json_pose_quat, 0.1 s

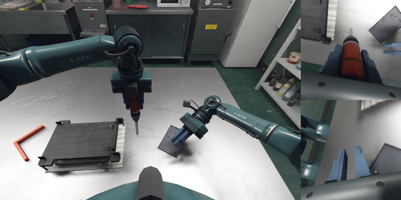R 410 -99 869, -47 72 -50, 87 29 -40, 15. L 447 53 1038, 0 0 -100, 3 -100 0, 34. Base. Head 0 44. Camera 112 0 1385, 72 0 -69, 0 -100 0
{"right": {"position": [0.410, -0.099, 0.869], "rotation": [0.482, -0.583, -0.642, -0.125], "gripper": 0.015}, "left": {"position": [0.447, 0.053, 1.038], "rotation": [0.002, -1.000, -0.014, 0.002], "gripper": 0.034}, "base": [0.000, 0.000, 0.000], "head": [0.001, 0.767]}

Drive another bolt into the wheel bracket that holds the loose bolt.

{"right": {"position": [0.434, -0.116, 0.869], "rotation": [0.389, -0.669, -0.633, -0.033], "gripper": 0.014}, "left": {"position": [0.483, 0.087, 1.044], "rotation": [0.001, -1.000, -0.014, 0.001], "gripper": 0.024}}
